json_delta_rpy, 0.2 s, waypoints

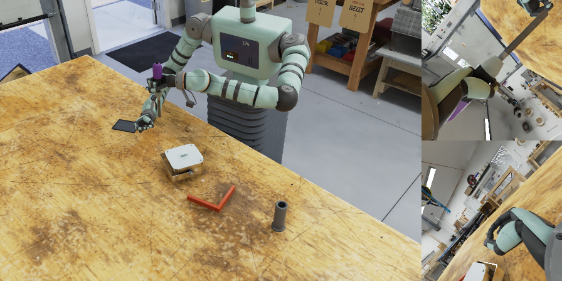R 538 -159 127, 39 91 13, 92 -39 0, 0, tips 15 33 90, 16 43 92, 6 36 59. L 588 -99 360, 89 -45 -6, 45 89 -1, 0, tips 30 -55 85, 17 -30 60, 5 -29 59. Base. Camera 1424 748 1026, -65 -45 -61, -56 83 0

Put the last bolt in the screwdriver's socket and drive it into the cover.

{"right": {"position": {"x": -5.5, "y": -9.8, "z": -20.0}, "rotation": {"roll": -10.9, "pitch": 4.8, "yaw": -1.9}, "thumb": {"thumb_x": 0.2, "thumb_y": 1.2, "thumb_z": -0.6}, "index": {"index_x": 0.8, "index_y": -0.9, "index_z": -0.7}, "middle": {"middle_x": -0.1, "middle_y": 0.0, "middle_z": 0.8}}, "left": {"position": {"x": 0.7, "y": 48.8, "z": 6.0}, "rotation": {"roll": 0.1, "pitch": 0.3, "yaw": -0.1}, "thumb": {"thumb_x": -1.3, "thumb_y": -6.9, "thumb_z": -3.9}, "index": {"index_x": 1.0, "index_y": -9.1, "index_z": -16.8}, "middle": {"middle_x": -0.2, "middle_y": -9.8, "middle_z": -10.2}}, "base": {"forward": 0.0, "left": 1.1, "turn_left": 0.0}}
